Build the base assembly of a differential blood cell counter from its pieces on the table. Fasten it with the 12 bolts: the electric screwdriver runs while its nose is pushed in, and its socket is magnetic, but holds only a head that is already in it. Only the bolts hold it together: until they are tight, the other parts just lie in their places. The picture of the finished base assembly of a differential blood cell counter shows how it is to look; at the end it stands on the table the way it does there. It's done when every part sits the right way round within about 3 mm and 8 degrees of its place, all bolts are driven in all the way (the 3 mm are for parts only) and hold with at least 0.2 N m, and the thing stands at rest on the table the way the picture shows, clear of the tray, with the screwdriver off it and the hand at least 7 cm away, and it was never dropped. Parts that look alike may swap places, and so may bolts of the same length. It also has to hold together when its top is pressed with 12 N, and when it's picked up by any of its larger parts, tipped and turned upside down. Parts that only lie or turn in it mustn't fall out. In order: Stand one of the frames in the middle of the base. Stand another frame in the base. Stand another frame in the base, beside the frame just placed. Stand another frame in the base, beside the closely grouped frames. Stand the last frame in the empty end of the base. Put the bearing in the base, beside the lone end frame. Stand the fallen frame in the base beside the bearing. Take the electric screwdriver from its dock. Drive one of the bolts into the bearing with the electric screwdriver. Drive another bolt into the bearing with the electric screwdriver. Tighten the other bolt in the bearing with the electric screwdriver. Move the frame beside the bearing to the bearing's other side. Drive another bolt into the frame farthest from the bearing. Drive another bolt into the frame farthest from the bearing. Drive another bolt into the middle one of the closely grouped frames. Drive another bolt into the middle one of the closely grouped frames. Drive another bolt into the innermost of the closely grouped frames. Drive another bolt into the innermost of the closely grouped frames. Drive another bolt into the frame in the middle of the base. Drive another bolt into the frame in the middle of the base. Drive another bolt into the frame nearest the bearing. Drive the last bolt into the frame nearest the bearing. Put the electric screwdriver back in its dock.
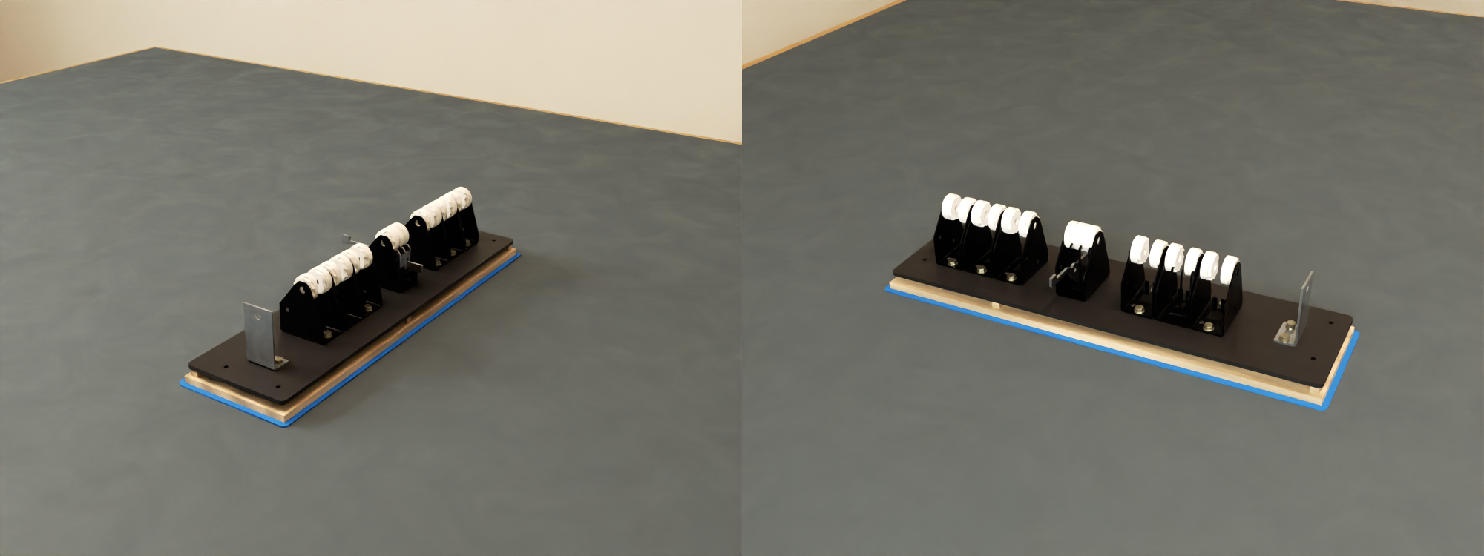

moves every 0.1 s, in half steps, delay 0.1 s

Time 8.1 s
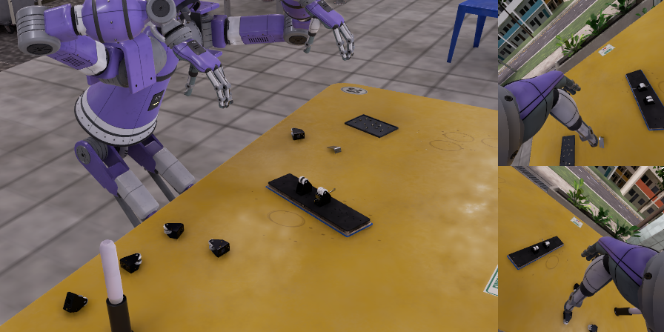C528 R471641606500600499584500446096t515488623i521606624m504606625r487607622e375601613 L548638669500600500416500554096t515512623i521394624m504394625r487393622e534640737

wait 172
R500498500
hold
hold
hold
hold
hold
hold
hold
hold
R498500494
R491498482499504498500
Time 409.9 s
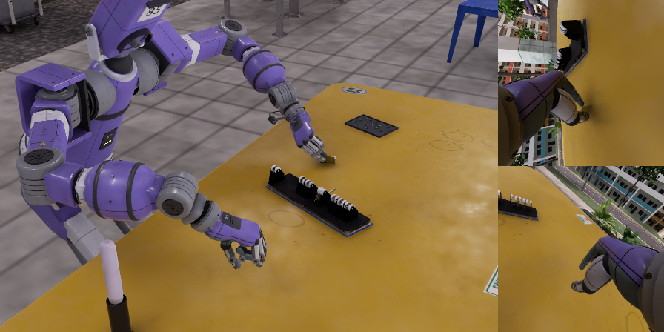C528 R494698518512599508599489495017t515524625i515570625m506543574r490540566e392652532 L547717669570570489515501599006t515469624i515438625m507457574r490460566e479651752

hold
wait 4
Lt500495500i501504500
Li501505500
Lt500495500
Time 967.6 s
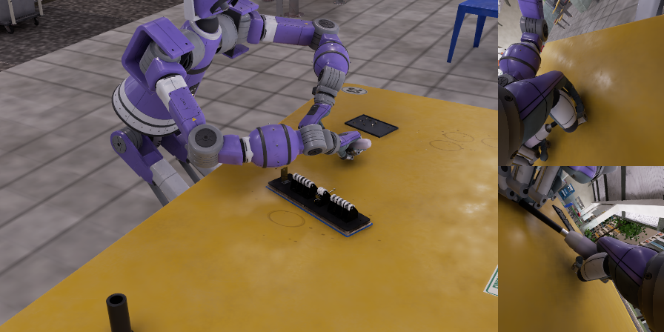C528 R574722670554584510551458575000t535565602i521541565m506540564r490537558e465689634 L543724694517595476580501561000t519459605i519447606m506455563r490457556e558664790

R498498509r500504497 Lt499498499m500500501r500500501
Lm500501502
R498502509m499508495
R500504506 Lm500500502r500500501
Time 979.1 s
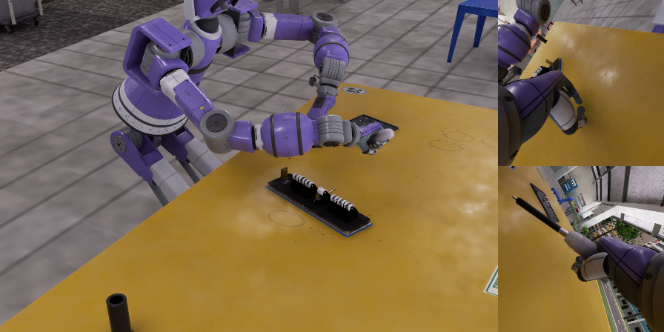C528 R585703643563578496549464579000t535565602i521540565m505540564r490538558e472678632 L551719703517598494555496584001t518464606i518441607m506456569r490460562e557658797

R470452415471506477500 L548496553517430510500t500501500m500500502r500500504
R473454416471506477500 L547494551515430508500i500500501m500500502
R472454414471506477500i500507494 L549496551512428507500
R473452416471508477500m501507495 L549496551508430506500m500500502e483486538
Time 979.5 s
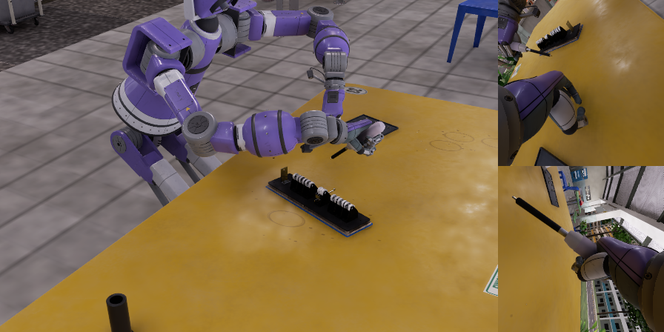C528 R579692622575561476547475584000t535565602i520541565m505540564r490538558e462676625 L562719715507599512502487599002t518465606i518441608m506456571r490460566e554656805

R473456416471508479500 L547496551504430505500m500500502
R472454414471508479500 L548496553501428502500m500500502
R473456416473506478500 L544498552498430501500m500500502
R473454416471506477500 L544496552495430497500
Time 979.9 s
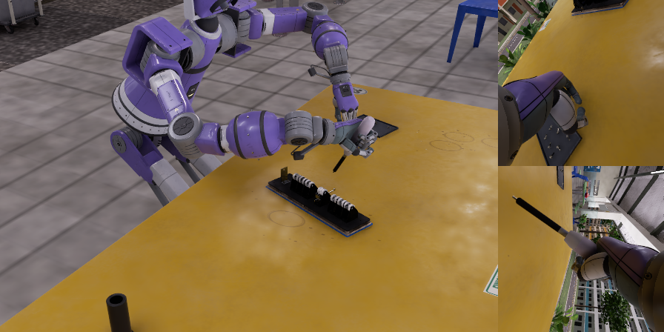C528 R574683607582545463548484586000t535565602i520541565m506540564r490538558e455676622 L570718725499599514460487591002t518465606i518441608m506456573r490460566e550654813

R472454412471508477500 L546494554491428496500
R472456414471508479500i501506493 L541496551488432495500
R474456414471508479500m499507495r500504496 L541498551486434494500
R475460416473508478500 L535500542488444493500
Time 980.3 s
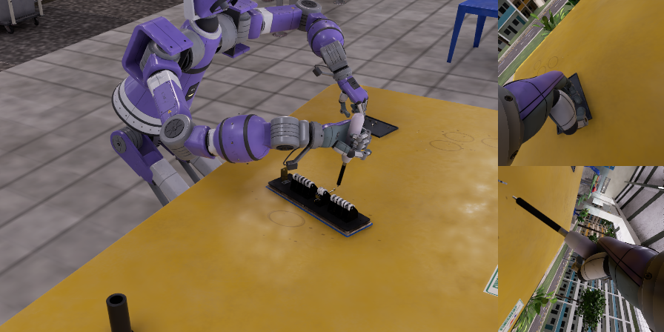C528 R568672586585519451551495586000t535565602i520541565m505540564r490538558e452676621 L580717736498600504418496557002t518465606i518441608m506456574r490460566e545654821

R476468420473508478500 L525506530490460494500
R480488435479506483500 L513510517495478495500
R489518460487504489500
R496538485
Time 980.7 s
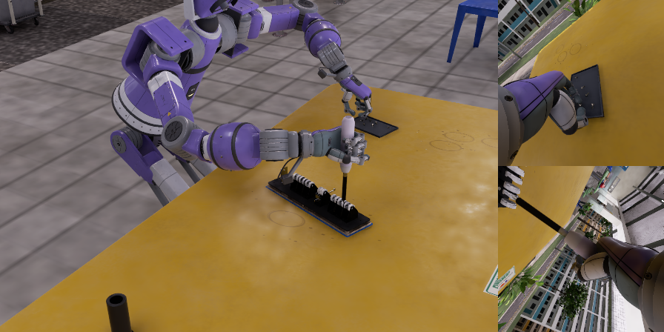C528 R564670575585503447553500585000t535565602i520541565m505540564r490538558e454678623 L583719739500600500411500545002t518465606i518441608m506456574r490460566e543655823

R499544496 L500500500500500500500
R500532500500502500500
R501518502
hold
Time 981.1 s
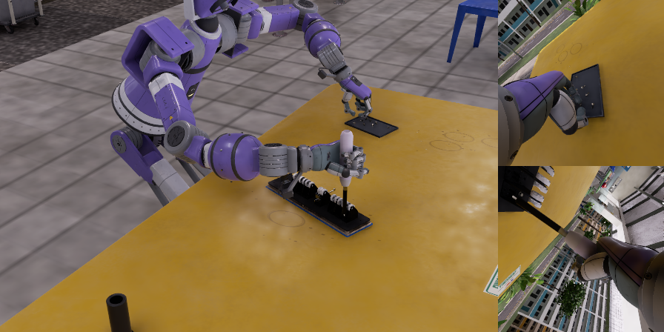C528 R564677574584502446554501584000t535565602i520541565m505540564r490538558e454681624 L583719739500600500411500545002t518465606i518441608m506456574r490460566e543655823

hold
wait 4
Rm500507494
hold
hold
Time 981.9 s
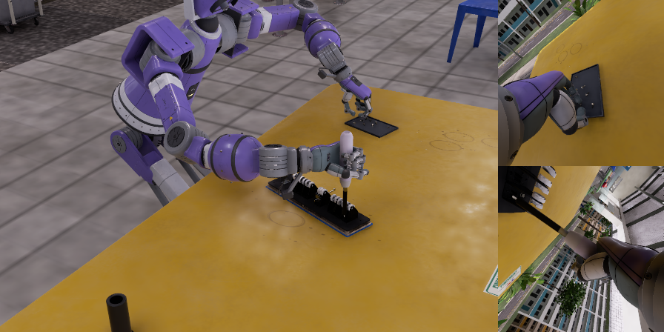C528 R564677575584502446554501584000t535565602i520540565m505540564r490538558e454681624 L583719739500600500411500545002t518465606i518441608m506456574r490460566e543655823

hold
hold
hold
Rm501508495
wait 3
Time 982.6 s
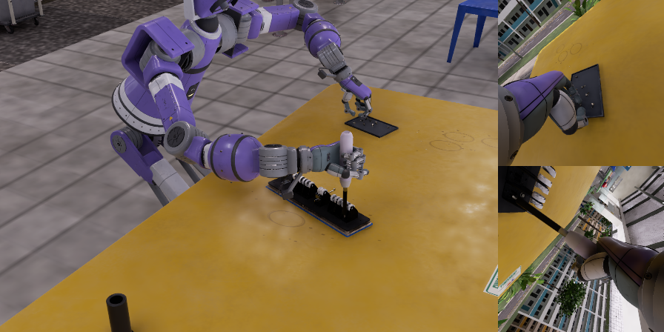C528 R564677574584502446554501584000t535565602i520541565m506540564r490538558e454681624 L583719739500600500411500545002t518465606i518441608m506456574r490460566e543655823

Rr500505497
Rm499508495
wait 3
Rm500507495
Rr499504496
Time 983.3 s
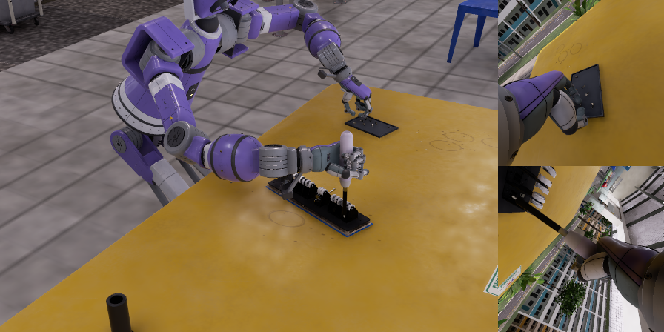C528 R564677574584502446554501584000t535565602i520541565m505540565r490538559e454681624 L583719739500600500411500545002t518465606i518441608m506456574r490460566e543655823

hold
hold
hold
hold
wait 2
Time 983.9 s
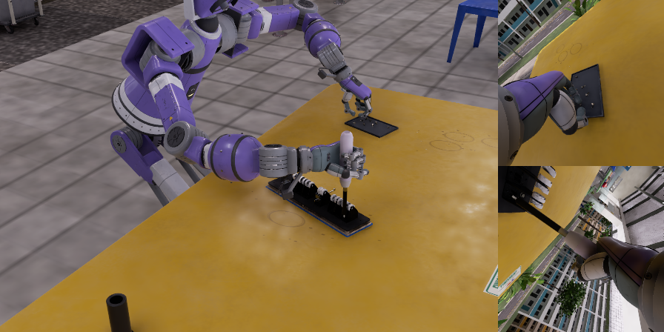C528 R564677574584502446554501584000t535565602i520541565m505540565r490538559e454681624 L583719739500600500411500545002t518465606i518441608m506456574r490460566e543655823

hold
Rm500507494r500504496
L507500494500496500500
L515502486500492500500i500500499e517500479
L523504477500488500500
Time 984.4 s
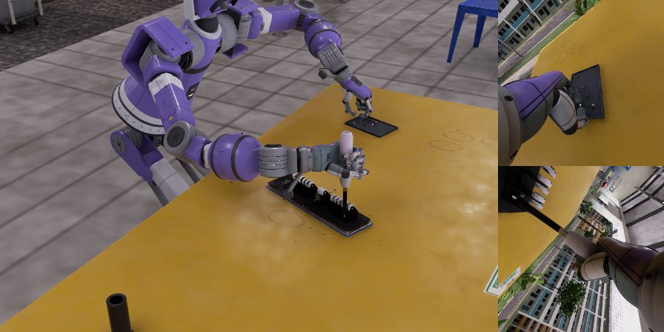C528 R564677575584502446554501584000t535565602i520540565m505540564r490538558e454681624 L584719738500600500410500543002t518465606i518441608m506456574r490460566e544655821

L527504476500486500500t500501500i500499500
L527504476500486500500
L526504474500486500500
L528506474500486500500
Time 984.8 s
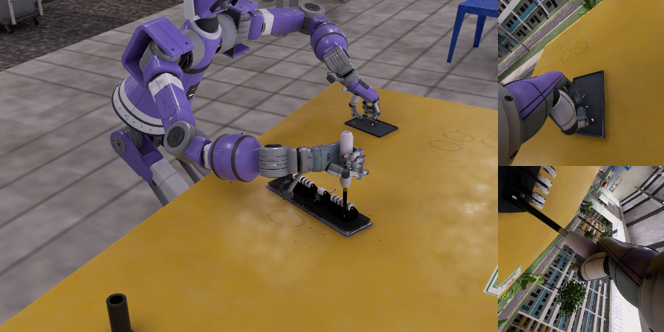C528 R564677575584502446554501584000t535565602i520540565m505540564r490538558e454681624 L590720732499600500405500532003t518466606i518440608m506456574r490460566e549656814

Ri500507494 L528506474500486500500
Rm500508495 L521510480499488498500
L513514488
L505516496
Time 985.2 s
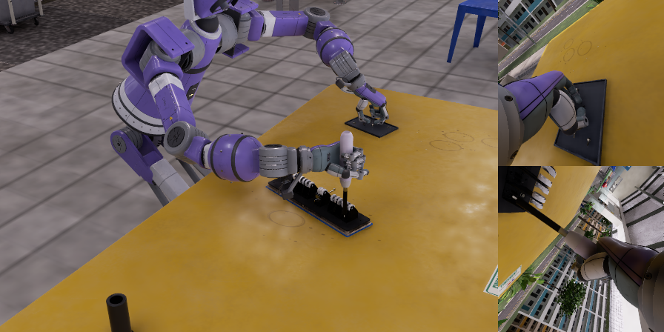C528 R564677574584502446554501584000t535565602i520541565m506540564r490538558e454681624 L594722728500600500403500526003t518466606i518440608m506456574r490460566e552659808

L502514499500498500500
L500510500
hold
hold
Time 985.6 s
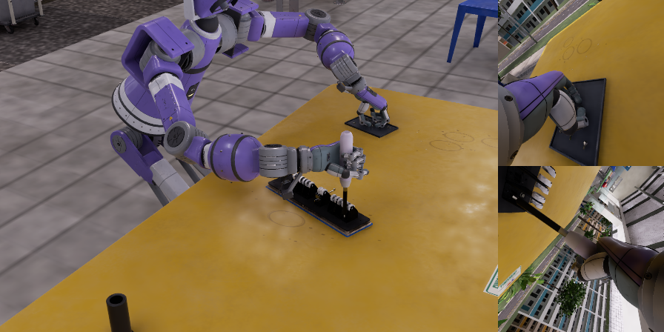C528 R564677574584502446554501584000t535565602i520541565m506540564r490538558e454681624 L594723728500600500403500525003t518466606i518440608m506456574r490460566e553659807

Ri501506493
Li499499500
hold
hold
Li499499501
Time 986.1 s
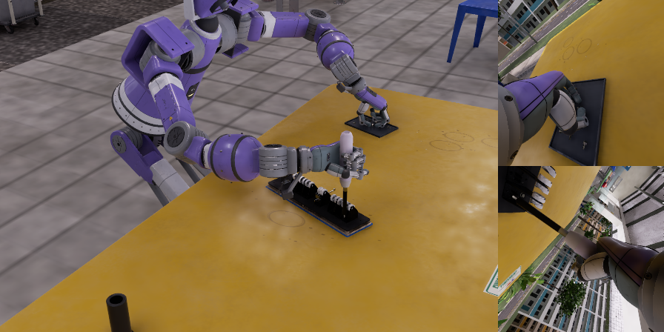C528 R564677575584502446554501584000t535565602i520541565m506540564r490538558e454681624 L594723728500600500403500525003t518467606i518440607m506456574r490460566e553660807

hold
L498502501
Lt500499500i500500501
Rr499504497 Lt500496499i500503499m500500499r500499499
Lm500500497r500500497
Lt500496498i500504498r500500497
Li500503499m500500497r500500497
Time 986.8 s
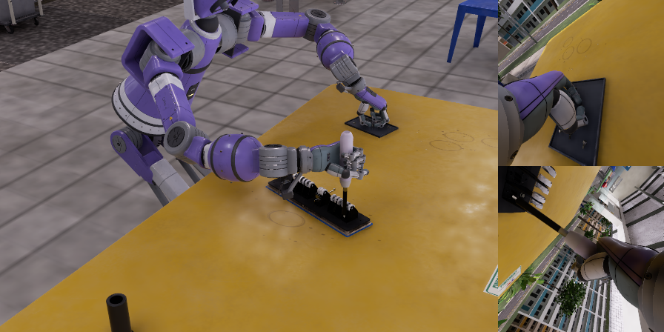C528 R564677574584502446554501584000t535565602i520541565m506540564r490538559e454681624 L594724728500600500403500525000t518463605i519442606m507456571r490460563e552660807

Lm500500497r500500497
Lt500499500m500500497r500500497
Lt500499500i500501500m500500497r500500497
Rr500504496 Lt500500501i500500501m500500497r500499497
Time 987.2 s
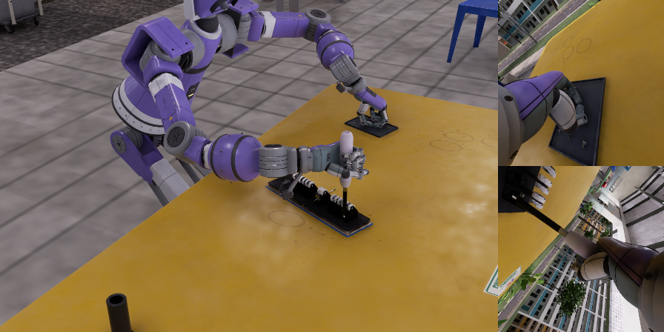C528 R564677574584502446554501584000t535565602i520541565m506540564r490538559e454681624 L594724728500600500403500525000t518461604i519445606m507456568r490460560e553660807

Lt500498500i500501500m500500497
Lt500499500i500501500m500500497
Rm499507494 Lt500498500i500502500m500499498r500499499
Lt500498499i500502500
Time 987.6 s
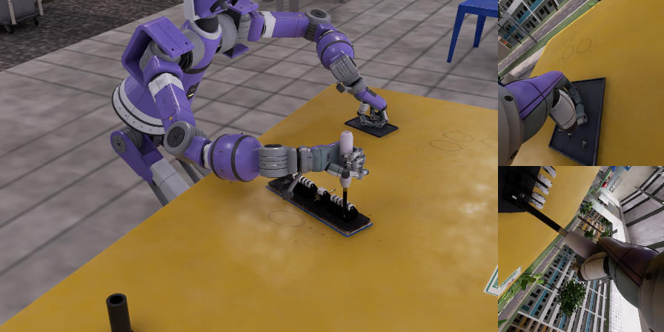C528 R564677574584502446554501584000t535565602i520541565m505540564r490538558e454681624 L594724728500600500403500525000t518460605i519446606m507456564r490458557e552660807

Lm500499499r500499499
Lt500497499i500502499r500499499
hold
hold
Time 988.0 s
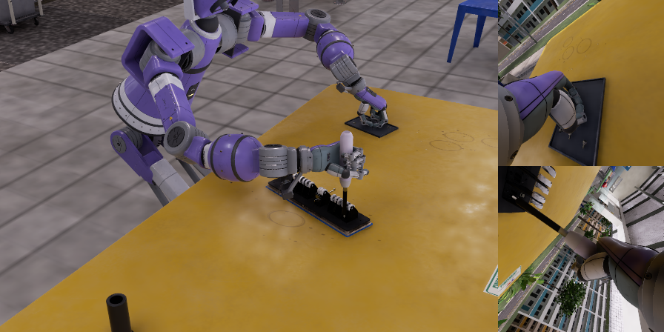C528 R564677574584502446554501584000t535565602i520540565m505540564r490538558e454681624 L594724728500600500403500525000t518459605i519446606m507455563r490457556e553660807

Li500503499
Rm500508495
hold
hold
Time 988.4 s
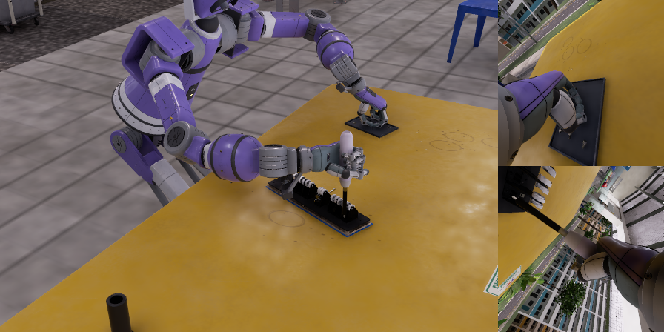C528 R564677574584502446554501584000t535565602i520541565m505540564r490538558e454681624 L594724728500600500403500525000t518459605i519446607m507455563r490457556e553660807

hold
hold
hold
Rm501507495
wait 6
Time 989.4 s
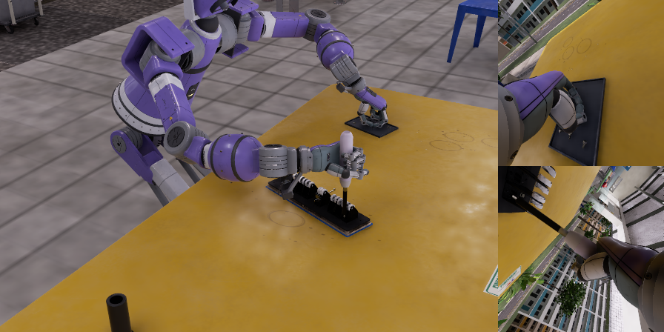C528 R564677574584502446554501584000t535565602i520541565m505540564r490538558e454681624 L594724728500600500403500525000t518459605i519446607m507455563r490457556e553660807

Rm499507495
hold
hold
hold
Rr500504497
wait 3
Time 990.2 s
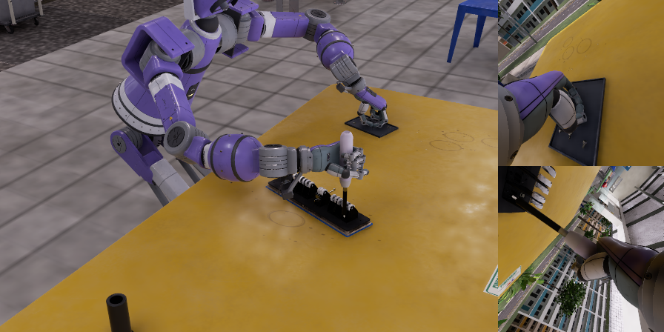C528 R564677574584502446554501584000t535565602i520541565m505540564r490538559e454681624 L594724728500600500403500525000t518459605i519446607m507455563r490457556e553660807

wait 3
R502500501
R502502501r500504496
R505506503m500507495
R503510503
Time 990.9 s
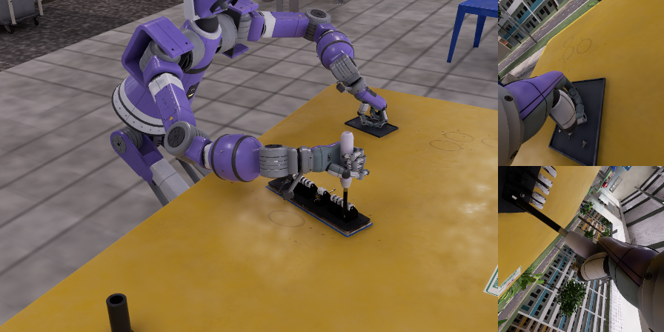C528 R565678575584502446554501584000t535565602i520541565m505540564r490538558e454682625 L594724728500600500403500525000t518459605i519446607m507455563r490457556e553660807

R503510503 Li501504498
R502506501
R502504501
R500504500
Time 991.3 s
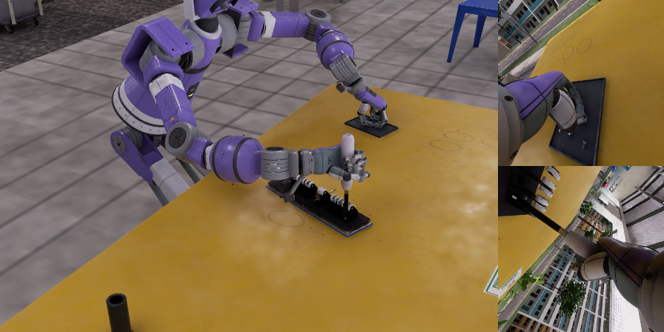C528 R565679575584502446554501584000t535565602i520541565m505540564r490538558e455682625 L594724728500600500403500525000t518459605i519446607m507455563r490457556e552660807

R498504501
R498504501
R500504500
hold
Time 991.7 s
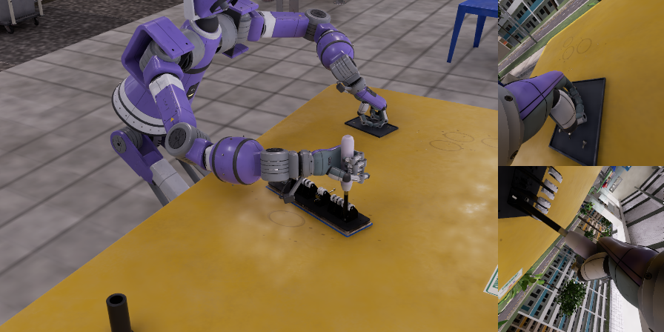C528 R565680575584502446554501584000t535565602i520541565m505540564r490538558e455683625 L594724728500600500403500525000t518459605i519446607m507455563r490457556e552660807

Rm501507495
Rr499503496
hold
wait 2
Rm499507495 Lt500498500
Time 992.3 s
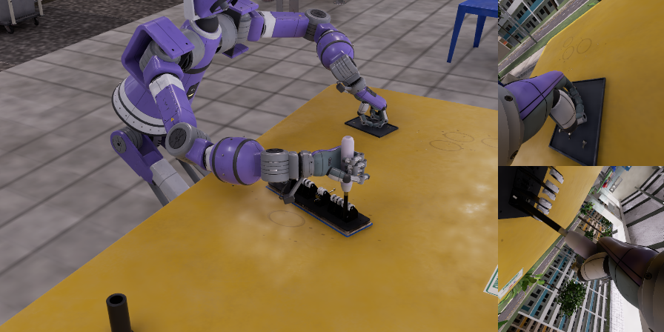C528 R565680575584502446554501584000t535565602i520540565m506540564r490537558e455683625 L594724728500600500403500525000t518459605i519446607m507455563r490457556e552660807

Ri501507494
R500502500
R500506500r500504497
R502508499
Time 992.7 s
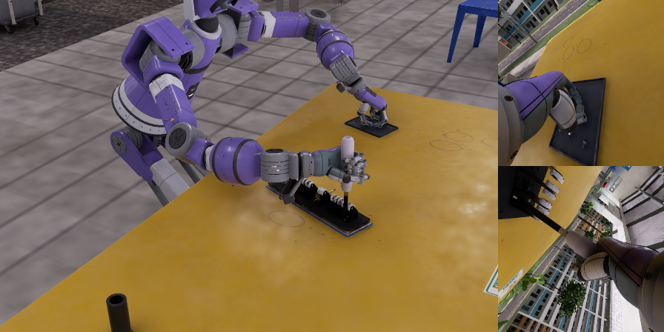C528 R565681575584502446554501584000t535565602i521541565m505540564r490537558e455683626 L594724728500600500403500525000t518459605i519446607m507455563r490457556e552660807

R504508499 Lt501497499
R504512499
R502514499
R502514499
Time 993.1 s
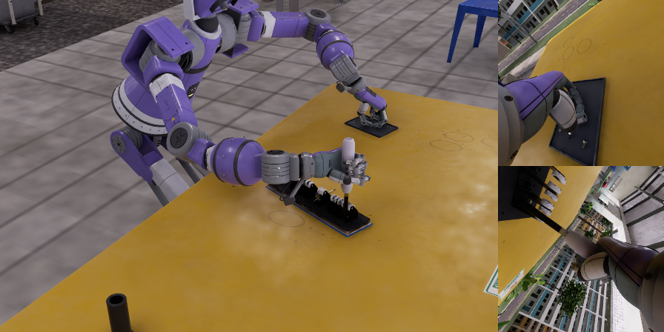C528 R565682575584503446554500584000t535565602i521541565m505540565r490538559e456683626 L594724728500600500403500525000t518459605i519446607m507455563r490457556e552660807

R502514499
R502514501r500504496
R501514502
hold
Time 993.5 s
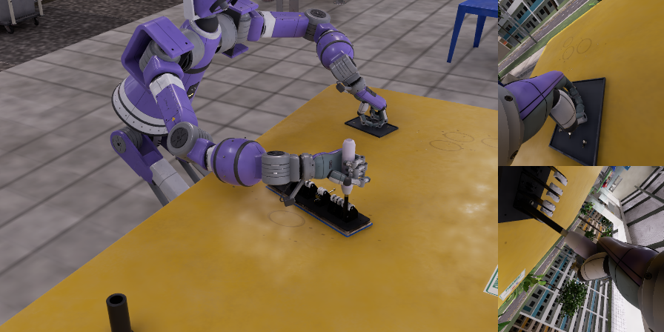C528 R565682575584504446554500584000t535565602i521541565m505540565r490538559e456683626 L594724728500600500403500525000t518459605i519446607m507455563r490457556e553660807

hold
hold
hold
Ri500506493
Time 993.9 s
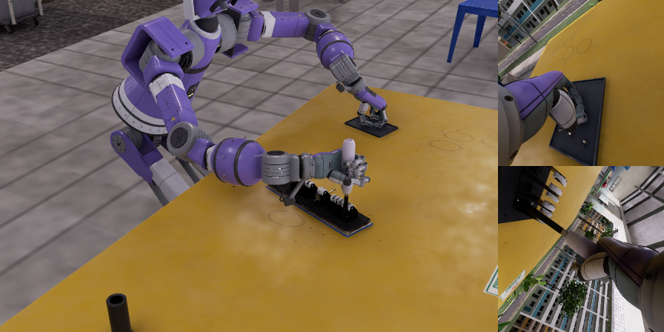C528 R565682575584504446554500584000t535565602i521541565m505540565r490538559e456683626 L594724728500600500403500525000t518459605i519446607m507455563r490457556e553660807

hold
Rm501507494
hold
hold
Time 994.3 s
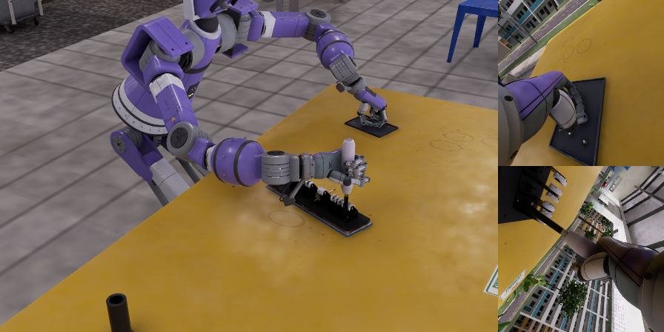C528 R565683575584504446554500584000t535565602i520541565m506540564r490538559e456683626 L594724728500600500403500525000t518459605i519446607m507455563r490457556e553660807

hold
Rr499504496
hold
hold
